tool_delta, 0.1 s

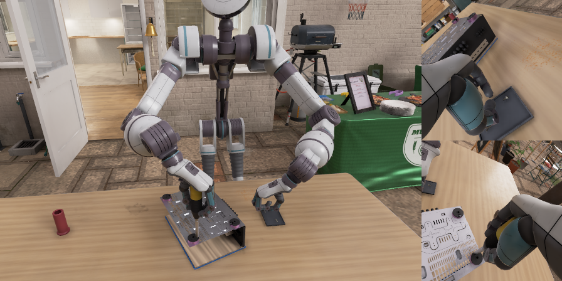R -48 549 696, -6 100 3, 92 7 -39, 24, tips 21 34 153, 34 77 154, 9 80 154. L 228 755 926, 0 100 0, 100 0 -2, 0, tips 24 -44 133, 27 -72 136, 9 -54 93. Base. Camera 782, 0 42 91, 100 1 0

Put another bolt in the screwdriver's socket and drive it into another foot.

R502499499500500500485t503531489i497485495m500485494 L500500500t500500500i500500500m500500500 B500500500
